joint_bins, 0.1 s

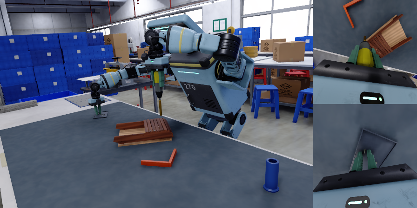R joints 114 65 -101 55 -83 74 76, 525 -624 15, -1 0 -100, -100 -7 1, 15. L joints 148 32 -94 91 114 -100 66, 510 153 319, 0 0 -100, 10 -100 0, 33. Torso joints 356. Base. Camera 1129 1002 513, -56 -79 -27, -80 59 -8

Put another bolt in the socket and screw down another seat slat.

128 128 128 128 128 128 128 27 128 128 128 128 128 128 128 1 128 128 128 128
